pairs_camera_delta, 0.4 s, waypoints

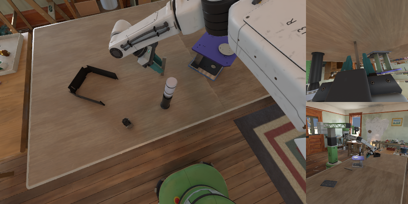R 39 -178 565, 70 37 61, 17 -92 36, 34. Base. Head -20 68. Camera 526, 0 -37 -93

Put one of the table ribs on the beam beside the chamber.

position x=+0 y=+0 z=+0 grip=-34 | head pan=-0.1 tilt=+0.0
